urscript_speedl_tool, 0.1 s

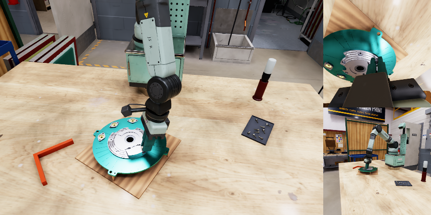R -33 520 448, -22 97 -8, 33 0 -94, 8. Camera 600, 2 62 78, 100 -3 0

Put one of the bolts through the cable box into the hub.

speedl(in_tool([0.002, 0.000, 0.010, 0.00, 0.00, 0.00]), a=5)
rq_move(255)
